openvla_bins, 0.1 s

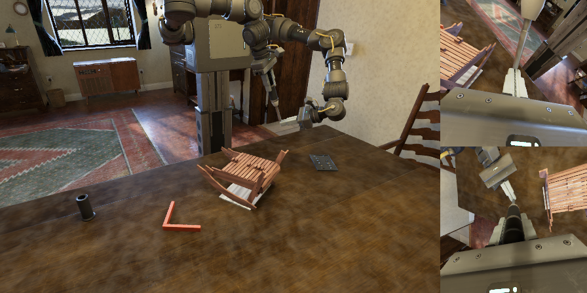R 201 -241 982, 36 78 52, -54 63 -56, 31. L 274 -103 1070, -83 18 53, 33 -61 72, 1. Base. Camera 657, -2 -88 -47

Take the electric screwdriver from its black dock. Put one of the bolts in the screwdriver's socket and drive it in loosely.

128 128 128 128 128 128 0 128 128 128 128 128 128 0 128 128 128
